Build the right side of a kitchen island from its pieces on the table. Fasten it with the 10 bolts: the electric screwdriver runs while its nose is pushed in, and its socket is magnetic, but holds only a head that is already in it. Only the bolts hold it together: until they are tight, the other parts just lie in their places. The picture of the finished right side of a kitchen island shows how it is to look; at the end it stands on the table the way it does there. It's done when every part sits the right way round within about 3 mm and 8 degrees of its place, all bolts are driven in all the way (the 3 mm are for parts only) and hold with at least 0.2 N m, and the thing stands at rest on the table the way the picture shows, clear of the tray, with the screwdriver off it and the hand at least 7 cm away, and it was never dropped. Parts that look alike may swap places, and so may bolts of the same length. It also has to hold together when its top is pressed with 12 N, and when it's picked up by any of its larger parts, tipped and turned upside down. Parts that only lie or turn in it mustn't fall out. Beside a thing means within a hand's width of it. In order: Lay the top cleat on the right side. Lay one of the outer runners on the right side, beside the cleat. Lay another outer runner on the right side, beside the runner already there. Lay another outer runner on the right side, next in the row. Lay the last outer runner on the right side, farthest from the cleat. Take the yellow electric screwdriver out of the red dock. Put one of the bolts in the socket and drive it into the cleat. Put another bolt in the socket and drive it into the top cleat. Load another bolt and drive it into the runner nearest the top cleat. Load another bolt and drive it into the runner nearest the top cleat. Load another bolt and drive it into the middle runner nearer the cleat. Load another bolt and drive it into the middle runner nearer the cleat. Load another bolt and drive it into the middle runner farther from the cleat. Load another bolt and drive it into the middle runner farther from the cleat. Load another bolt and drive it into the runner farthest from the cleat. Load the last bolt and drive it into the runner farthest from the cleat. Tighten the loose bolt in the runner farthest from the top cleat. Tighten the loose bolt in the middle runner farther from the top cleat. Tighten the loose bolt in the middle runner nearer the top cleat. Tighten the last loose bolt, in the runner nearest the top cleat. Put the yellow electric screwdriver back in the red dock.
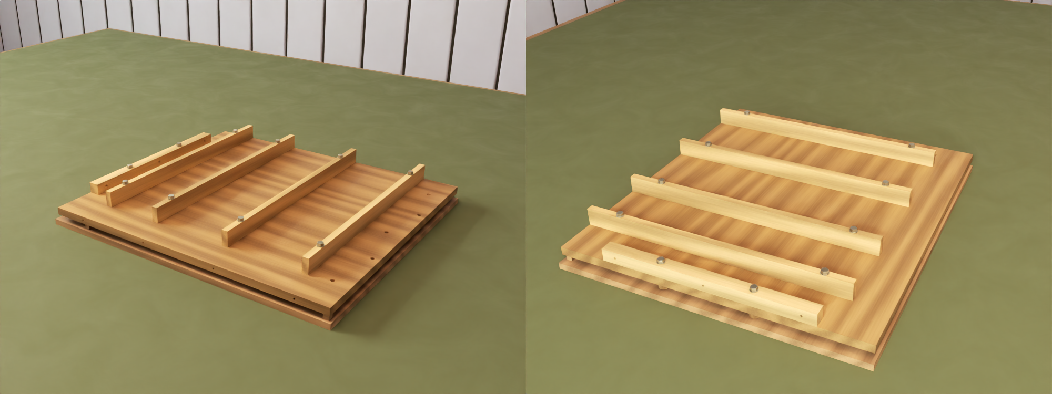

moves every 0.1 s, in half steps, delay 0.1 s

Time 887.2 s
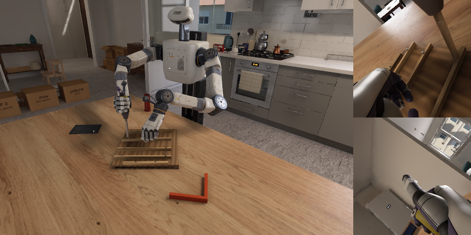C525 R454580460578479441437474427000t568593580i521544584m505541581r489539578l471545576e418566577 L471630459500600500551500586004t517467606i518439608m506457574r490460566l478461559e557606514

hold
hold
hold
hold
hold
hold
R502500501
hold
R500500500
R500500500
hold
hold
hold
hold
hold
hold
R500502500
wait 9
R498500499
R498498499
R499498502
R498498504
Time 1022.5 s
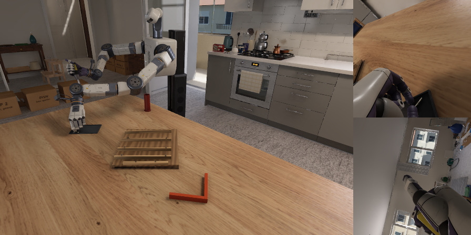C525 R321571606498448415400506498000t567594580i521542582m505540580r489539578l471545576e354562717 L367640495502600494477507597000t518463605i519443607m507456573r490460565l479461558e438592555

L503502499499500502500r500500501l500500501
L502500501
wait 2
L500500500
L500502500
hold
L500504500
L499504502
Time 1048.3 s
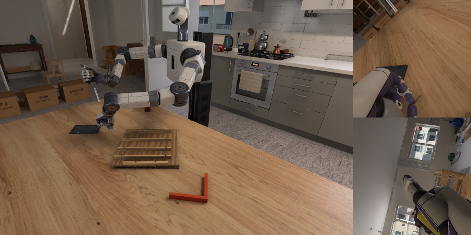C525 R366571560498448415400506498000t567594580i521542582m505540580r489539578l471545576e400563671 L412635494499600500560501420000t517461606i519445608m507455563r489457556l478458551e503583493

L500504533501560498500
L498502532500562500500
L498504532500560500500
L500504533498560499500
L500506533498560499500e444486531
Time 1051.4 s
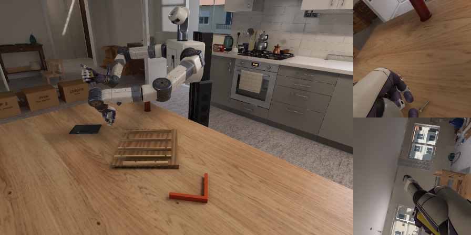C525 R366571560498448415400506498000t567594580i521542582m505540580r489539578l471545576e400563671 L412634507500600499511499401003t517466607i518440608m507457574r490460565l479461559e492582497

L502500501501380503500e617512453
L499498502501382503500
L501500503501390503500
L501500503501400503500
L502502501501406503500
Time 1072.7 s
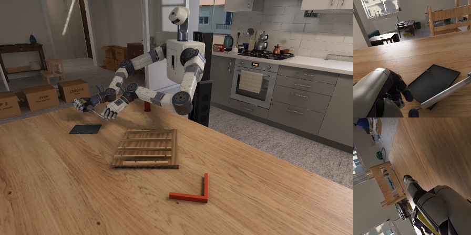C525 R357606528457455422431573496000t567594580i521541582m505540580r489539578l471545576e410580638 L404627516451587501542523587005t518467606i518438608m506456574r490460566l479461559e512595495

R574432468516484551500 L528490469493528477500e530450468
R577426467515484553500i500499495 L524494467492532474500
R578428470515484553500 L524496467492532474500
R578428470516484551500 L523498469492532474500t500499500
R575428471518486552500e495444487 L523498469491532476500
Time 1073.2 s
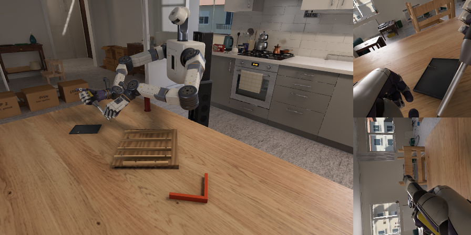C525 R376589520488454412408537493000t567594580i521541582m505540580r489539578l471545576e408572636 L411626509469595504566518573005t518467606i518439608m506456574r490460566l479461559e519584489

R576424469517486554500i500498496 L523498469490532473500
R579422468516484556500 L524496467490532473500
R579424468517484554500 L525498470492532474500
R573426470516484551500i500499495 L522498473492528479500
R565434473514486546500e502444492 L517498477493524481500
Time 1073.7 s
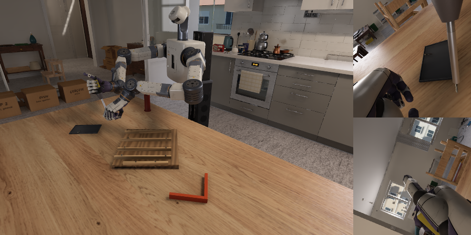C525 R396572512518468407402495483000t567594580i521541582m505540580r489539578l471545576e408557633 L418625501491600503585506552004t518467606i518439608m506456574r490460566l479461559e523576486

R552448478512490536500e501466498 L512498484495518487500e503490495
R534464485509494524500 L508498488498512490500
R517484492506496511500 L507502494498506495500
R503488497502498505500 L502496496
hold
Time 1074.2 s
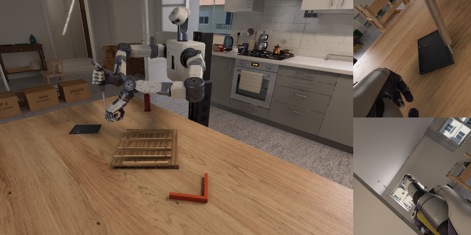C525 R406563508530480407406475476000t567594580i521541582m505540580r489539578l471545576e408551632 L420625497500600500591500542004t518467606i518439608m506456574r490460566l479461559e523574485

hold
R500500500502500501500
hold
B500500504
B500499516
B500498534
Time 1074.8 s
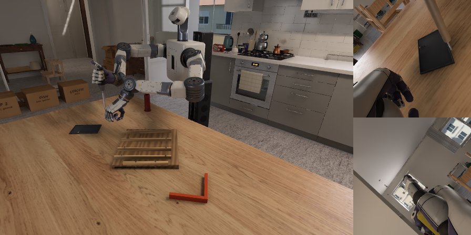C525 R407563507531481407407474475000t567594580i521541582m505540580r489539578l471545575e408551630 L421625497500600500591500542004t518467606i518439608m506456574r490460566l479461559e525574485

B501497551
B501497563
B501497568
B501497569
B501496564
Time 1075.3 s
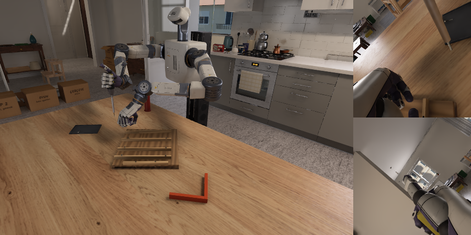C525 R432563487549481415414474457000t567594580i521541582m505540580r489539578l471545575e409551606 L448625480500600500580500559004t518467606i518439608m506456574r490460566l479461559e555574490

B500497552
B500498538
B500499520
hold
hold
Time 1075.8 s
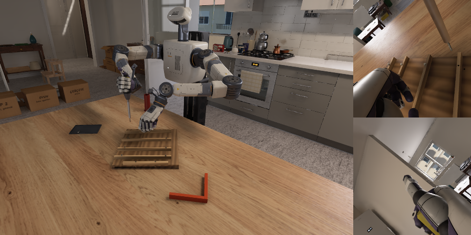C525 R452563477560481423421474445000t567594580i521541582m505540580r489539578l471545575e411551594 L469625472500600500571500570004t518467606i518439608m506456574r490460566l479461559e570574496

hold
hold
hold
hold
hold
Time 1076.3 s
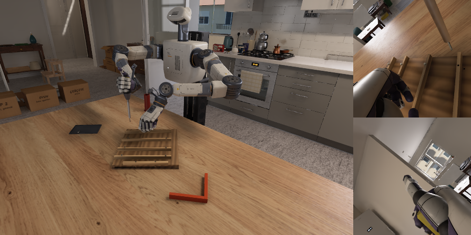C525 R451563477560481422421474445000t567594580i521541582m505540580r489539578l471545575e411551594 L469625472500600500571500570004t518467606i518439608m506456574r490460566l479461559e569574495

hold
hold
hold
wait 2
R500502500 L500502500
R503518499 L500512500
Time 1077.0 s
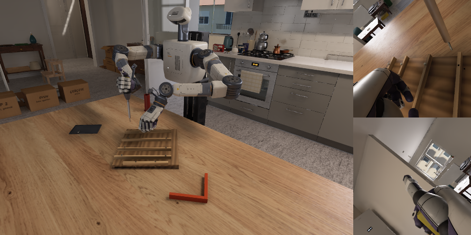C525 R451563477560481422421474445000t567594580i521541582m505540580r489539578l471545575e411551594 L468625472500600500571500570004t518467606i518439608m506456574r490460566l479461559e569574495

R503536497 L497522501
R503540497 L497528501
R501532498 L498522499
R499518502 L500512500
R501512503
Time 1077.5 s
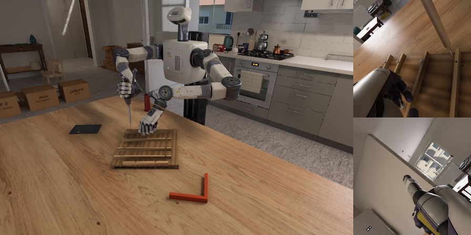C525 R452571476560481422421474445000t567594580i521541582m505540580r489539578l471545575e412557593 L468630472500600500571500570004t518467606i518439608m506456574r490460566l479461559e569576496

R502506501
R502506501
R502506501
R502506501
hold
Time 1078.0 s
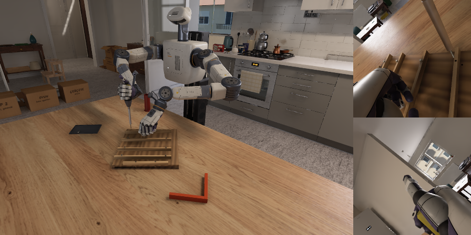C525 R452573477560481422421474445000t567594580i521541582m505540580r489539578l471545575e413558593 L468630472500600500571500570004t518467606i518439608m506456574r490460566l479461559e569576496

hold
hold
hold
hold
hold
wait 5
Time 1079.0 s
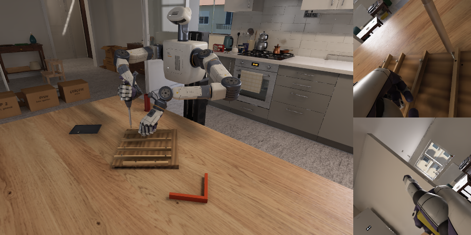C525 R452573477560481422421474445000t567594580i521541582m505540580r489539578l471545575e413558593 L468630472500600500571500570004t518467606i518439608m506456574r490460566l479461559e569576496

hold
hold
hold
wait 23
R500500500
R498502499
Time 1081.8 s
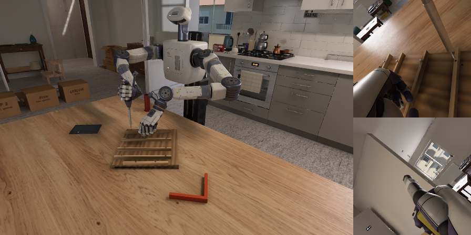C525 R452573477560481422421474445000t567594580i521541582m505540580r489539578l471545575e413558593 L468630472500600500571500570004t518467606i518439608m506456574r490460566l479461559e569576496

R496506498
R496508498
R498508499
R500508500
R500506500
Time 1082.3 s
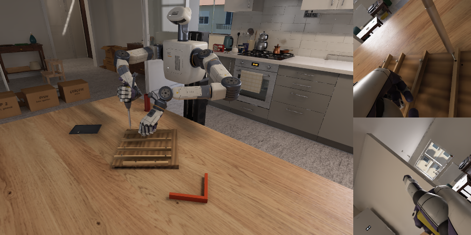C525 R451575476560481422421474445000t567594580i521541582m505540580r489539578l471545575e413560593 L468630472500600500571500570004t518467606i518439608m506456574r490460566l479461559e569576496

R500506500
R500504500
R499504502
R499504502
hold
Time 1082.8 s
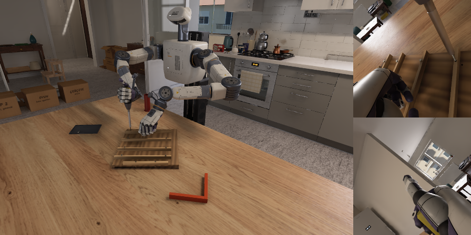C525 R451576477560481422421474445000t567594580i521541582m505540580r489539578l471545576e413560593 L468630472500600500571500570004t518467606i518439608m506456574r490460566l479461559e569576496

R500504500
hold
hold
R500504500
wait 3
R500500500
R498494499
R498490499
R500486500
R502486501
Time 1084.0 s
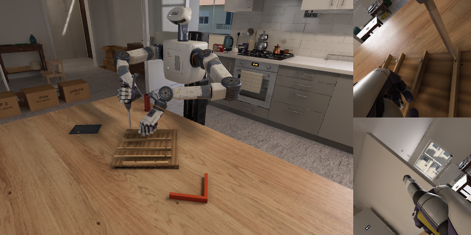C525 R451576476560481422421474445000t567594580i521541581m505540580r489539578l471545575e413560593 L468630472500600500571500570004t518467606i518439608m506456574r490460566l479461559e569576496

R500488500
hold
R500496500
hold
hold
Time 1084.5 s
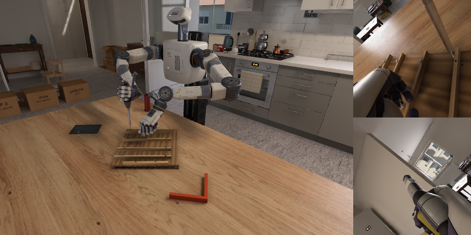C525 R451574476560481422421474445000t567594580i521541581m505540580r489539578l471545575e413559593 L468630472500600500571500570004t518467606i518439608m506456574r490460566l479461559e569576496

hold
hold
hold
hold
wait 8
R502502501
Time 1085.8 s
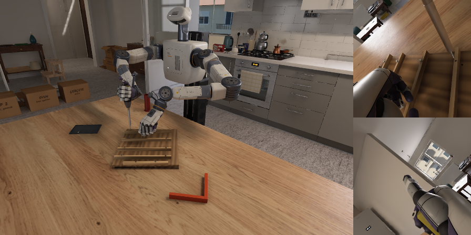C525 R451574476560481422421474445000t567594580i521541581m505540580r489539578l471545575e413559593 L468630472500600500571500570004t518467606i518439608m506456574r490460566l479461559e569576496

R502504501
R502508501
R501508503
R501506503
hold
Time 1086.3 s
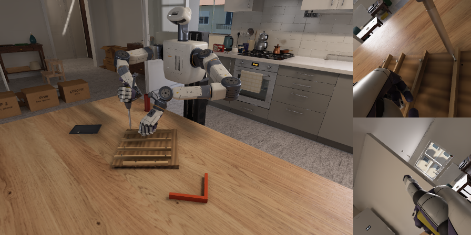C525 R452576477560481422421474445000t567594580i521541581m505540580r489539578l471545575e413560593 L468630472500600500571500570004t518467606i518439608m506456574r490460566l479461559e569576496

R500502500
hold
R503504499
hold
hold
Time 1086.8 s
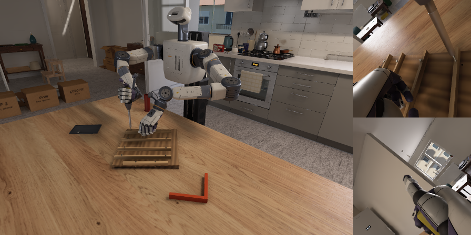C525 R452577477560481422421474445000t567594580i521541581m505540580r489539578l471545575e413561593 L468630472500600500571500570004t518467606i518439608m506456574r490460566l479461559e569576496

hold
hold
hold
hold
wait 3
R499502502
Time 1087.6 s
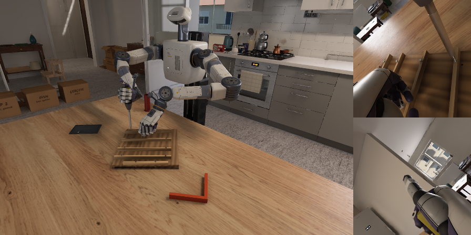C525 R452577477560481422421474445000t567594580i521541581m505540580r489539578l471545575e413561593 L468630472500600500571500570004t518467606i518439608m506456574r490460566l479461559e569576496

R499504502
R500506500
R500506500
R503506499
R500506500
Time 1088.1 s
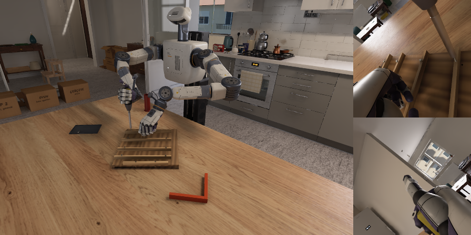C525 R452578477560481422421474445000t567594580i521541581m505540580r489539578l471545575e413562593 L468630472500600500571500570004t518467606i518439608m506456574r490460566l479461559e569576496

R500506500
R499506502
R501504503
R500500504
R499498506e492510507
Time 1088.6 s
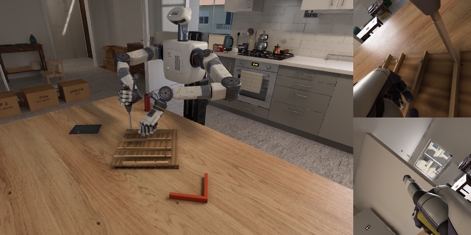C525 R452580477560481422421474445000t567594580i521541581m505540580r489539578l471545575e414563593 L468630472500600500571500570004t518467606i518439608m506456574r490460566l479461559e569576496

hold
R497498505
R500498504
R500498504
R500498504
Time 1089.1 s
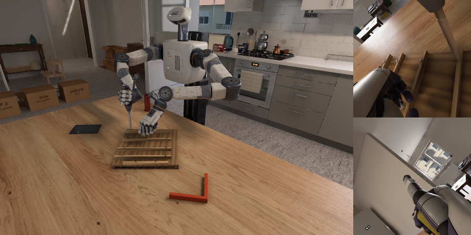C525 R451579478560481422421474445000t567594580i521541581m505540580r489539578l471545575e412564594 L468630472500600500571500570004t518467606i518439608m506456574r490460566l479461559e569576496

R500500504
R501504503
hold
R500504500
hold
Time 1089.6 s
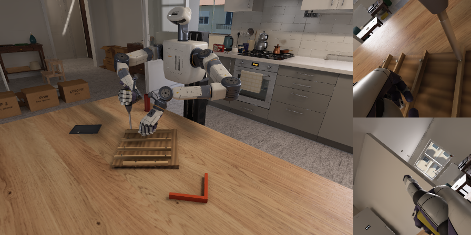C525 R451580479560481422421474445000t567594580i521541581m505540580r489539578l471545575e412564594 L468630472500600500571500570004t518467606i518439608m506456574r490460566l479461559e569576496

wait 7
R500502500
hold
R500504500
R500506500
hold
hold
hold
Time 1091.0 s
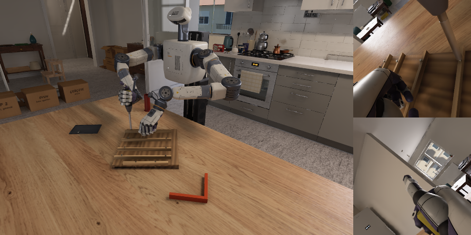C525 R451580479560481422421474445000t567594580i521541581m505540580r489539578l471545576e412565594 L468630472500600500571500570004t518467606i518439608m506456574r490460566l479461559e569576496

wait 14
R500502500
R500498500
R499498502
hold
R497498503
R497498501
R496498498
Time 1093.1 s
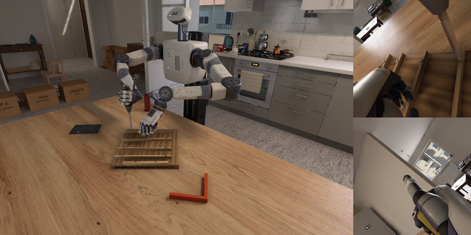C525 R451580479560481422421474445000t567594580i521541581m505540580r489539578l471545576e412564595 L468630472500600500571500570004t518467606i518439608m506456574r490460566l479461559e569576496

R498498495
R500498496
R503500497m501500494
R504500500
R506498501
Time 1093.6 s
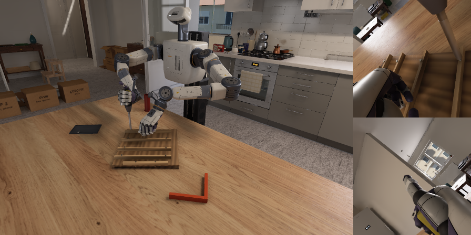C525 R451580478560481422421474445000t567594580i521541581m505540580r489539578l471545575e412565594 L468630472500600500571500570004t518467606i518439608m506456574r490460566l479461559e569576496

R505498503
R505498504499500502500
R501498507
R497498505
R494498504
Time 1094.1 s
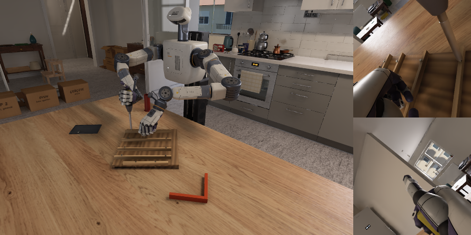C525 R452580479560481422421473445000t567594580i521541581m505540580r489539578l471545575e412565595 L468630472500600500571500570004t518467606i518439608m506456574r490460566l479461559e569576496

R494498499
R495498496
R497500492
R501500494
R504500495
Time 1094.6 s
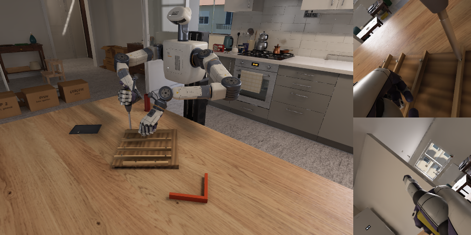C525 R451580478560480422421473445000t567594580i521541581m505540580r489538578l471545575e412565594 L468630472500600500571500570004t518467606i518439608m506456574r490460566l479461559e569576496

R507500499
R508498502
R506498505
R504498506
R497498505
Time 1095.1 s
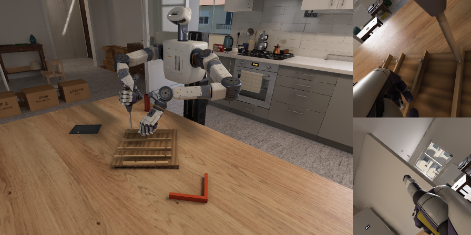C525 R452580478560481422421473445000t567594580i521541581m505540580r489539578l471545575e412565594 L468630472500600500571500570004t518467606i518439608m506456574r490460566l479461559e569576496

R496498505i500499496
R496498500
R497500497
hold
hold
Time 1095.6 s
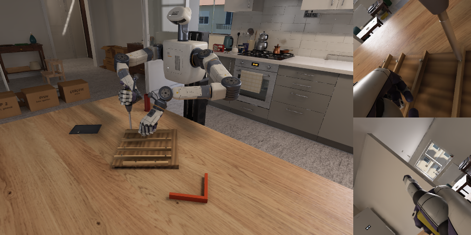C525 R451580478560481422421473445000t567594580i521541581m505540580r489538578l471545575e412565594 L468630472500600500571500570004t518467606i518439608m506456574r490460566l479461559e569576496

hold
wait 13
R501502498
R502504496
R503506497
R503510497
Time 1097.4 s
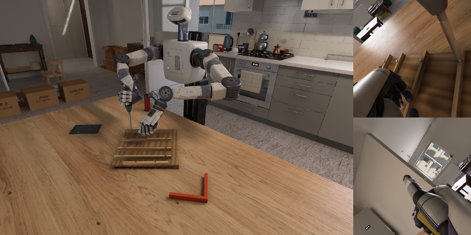C525 R452580478560481422421473445000t567594580i521541581m505540580r489538578l471545575e412565594 L468630472500600500571500570004t518467606i518439608m506456574r490460566l479461559e569576496

R503510497 L500502500
R502512496
hold
hold
hold
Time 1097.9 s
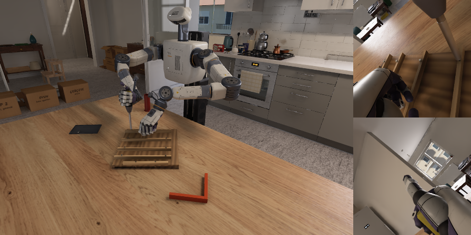C525 R452581478560482422421473445000t567594580i521541581m505540580r489538578l471545575e413565594 L468630472500600500571500570004t518467606i518439608m506456574r490460566l479461559e569576496

hold
hold
hold
hold
hold
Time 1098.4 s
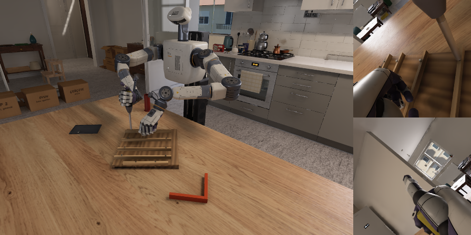C525 R452581478560482422421473445000t567594580i521541581m505540580r489538578l471545575e413565594 L468630472500600500571500570004t518467606i518439608m506456574r490460566l479461559e569576496

hold
hold
hold
hold
hold
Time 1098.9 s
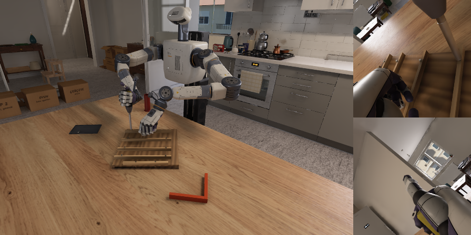C525 R452581478560482422421473445000t567594580i521541581m505540580r489538578l471545575e413565594 L468630472500600500571500570004t518467606i518439608m506456574r490460566l479461559e569576496

hold
hold
hold
hold
hold
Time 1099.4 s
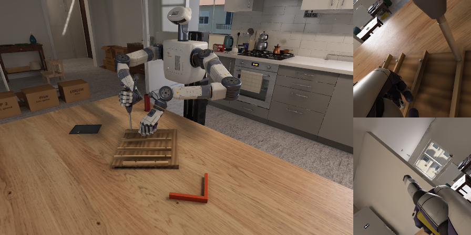C525 R452581478560482422421473445000t567594580i521541581m505540580r489538578l471545575e413565594 L468630472500600500571500570004t518467606i518439608m506456574r490460566l479461559e569576496

hold
hold
hold
hold
hold
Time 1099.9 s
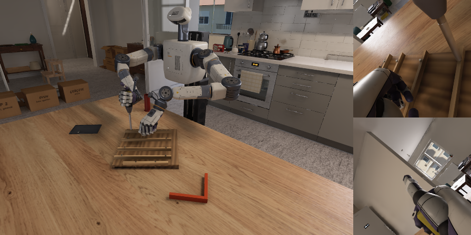C525 R452581478560482422421473445000t567594580i521541581m505540580r489538578l471545575e413565594 L468630472500600500571500570004t518467606i518439608m506456574r490460566l479461559e569576496

hold
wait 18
R500504500
R500502500
R495500502497498497500
R488498503499498493500
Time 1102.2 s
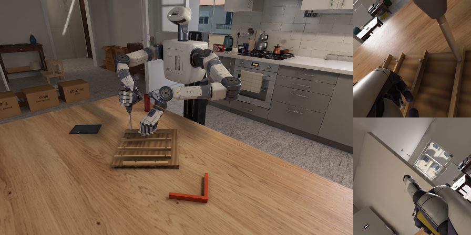C525 R452581478560482422421473445000t567594580i521541581m505540580r489538578l471545575e413565594 L468630472500600500571500570004t518467606i518439608m506456574r490460566l479461559e569576496

R472498503499500484500
R455500501499500473500
R441504499501500465500
R435508498501500461500
R436510499501500461500
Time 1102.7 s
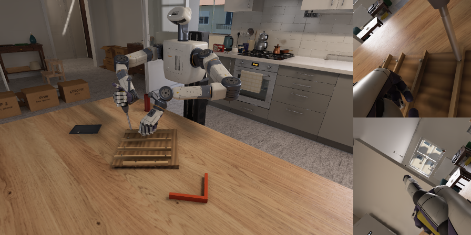C525 R441580478555470422417491445000t567594580i521541581m505540580r489539578l471545575e410568597 L468630472500600500571500570004t518467606i518439608m506456574r490460566l479461559e569576496

R436512499500502462500
R447512500501500470500
R461512499500500476500
R476508500501500483500
R487502500
